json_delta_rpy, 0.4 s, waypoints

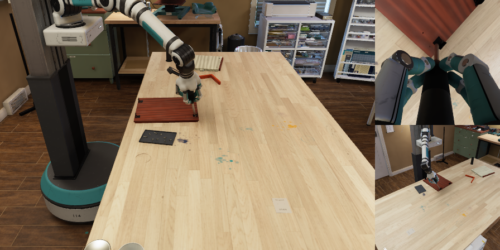R 672 -321 902, 12 42 -90, 99 -6 10, 26, tips 0 -20 145, 17 -5 146, 11 16 146, -13 18 146, -22 -8 146. Base. Camera 683 -1569 1505, -2 86 -52, 100 2 0

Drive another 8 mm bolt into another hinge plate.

{"arm": {"position": {"x": 0.4, "y": -0.5, "z": 0.4}, "rotation": {"roll": -0.4, "pitch": 0.2, "yaw": -0.4}, "grip": 0.07, "thumb": {"thumb_x": 0.0, "thumb_y": 25.0, "thumb_z": -16.6}, "index": {"index_x": -34.0, "index_y": 10.8, "index_z": -26.0}, "middle": {"middle_x": -21.8, "middle_y": -29.6, "middle_z": -27.1}, "ring": {"ring_x": 21.2, "ring_y": -32.5, "ring_z": -28.0}, "little": {"little_x": 35.0, "little_y": 16.8, "little_z": -29.0}}, "base": {"forward": 0.4, "left": -0.3, "turn_left": 0.0}}
